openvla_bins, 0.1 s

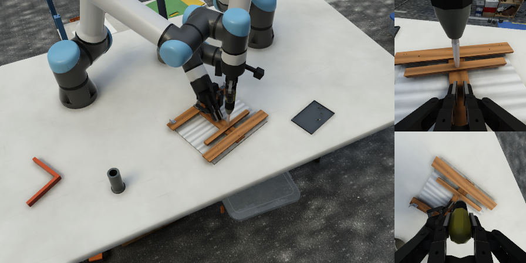R 111 -128 1213, 1 62 78, -17 77 -61, 33. L 71 -64 1368, 44 89 14, -81 46 -35, 11. Camera 1073, -1 -62 -78

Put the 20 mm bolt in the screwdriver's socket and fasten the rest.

128 127 127 128 128 128 66 128 128 128 128 128 128 33
